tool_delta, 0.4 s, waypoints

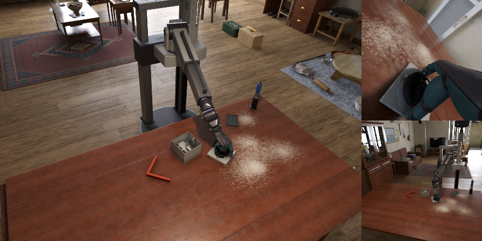R 280 1128 1035, -5 100 -7, 80 0 -60, 93, tips 15 -10 122, 24 104 119, 6 105 123, -9 31 78, -19 32 71. Base. Camera 1919, 2 66 75, 100 -3 0

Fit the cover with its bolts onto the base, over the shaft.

R499500505t500499501i499500500m500500499r500500500l501500500 B500500500
